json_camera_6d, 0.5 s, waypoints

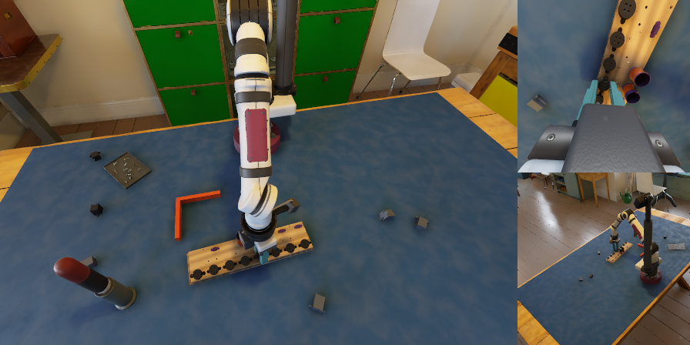R 5 199 589, 3 64 76, -44 -68 59, 22. Camera 614, -3 -64 -77
{"arm": {"position": [0.005, 0.199, 0.589], "rotation": [-0.897, 0.354, -0.264, -0.441, -0.678, 0.589], "gripper": 0.022}}

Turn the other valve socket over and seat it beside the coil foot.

{"arm": {"position": [0.005, 0.203, 0.591], "rotation": [-0.897, 0.354, -0.264, -0.441, -0.678, 0.589], "gripper": 0.019}}
